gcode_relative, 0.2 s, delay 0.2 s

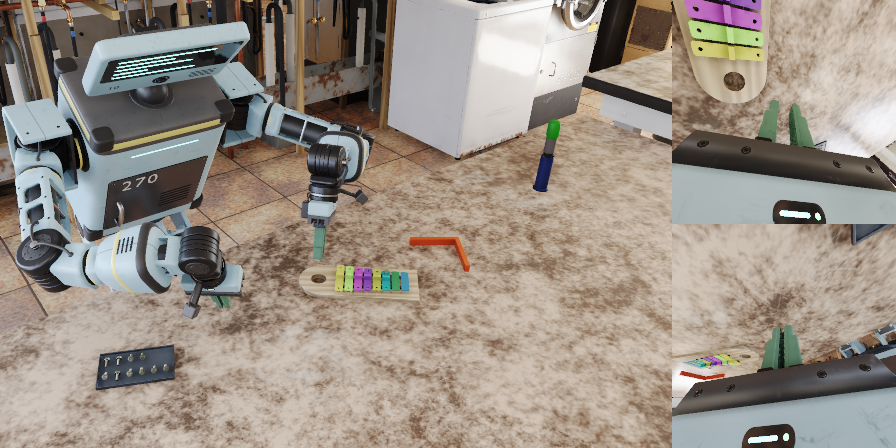R 555 -72 93, -29 33 -90, -68 -73 -5, 4. L 566 165 127, 23 -27 -93, 64 -68 36, 16. Base. Camera 1482 -535 915, -66 54 -53, 62 78 3

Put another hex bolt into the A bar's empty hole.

T1 G91 G1 X3.1 Y31.6 Z9.4 A3.1 B4.1 C-1.8 S0.0
T2 G91 G1 X-7.6 Y-35.9 Z12.4 A-3.0 B-3.1 C-0.7 S16.1
